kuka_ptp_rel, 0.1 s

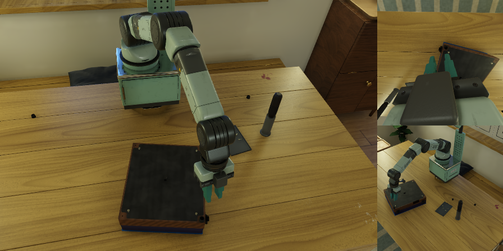R joints -14 57 -5 57 5 57 -2, 662 111 233, 17 3 -99, 20 -98 0, 24. Camera 1063 -76 973, -66 17 -73, 20 98 5

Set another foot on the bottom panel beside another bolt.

PTP_REL {A1 -1.13, A2 -1.14, A3 0.71, A4 0.58, A5 -0.17, A6 0.85, A7 -0.43}
GRIP(28.0)
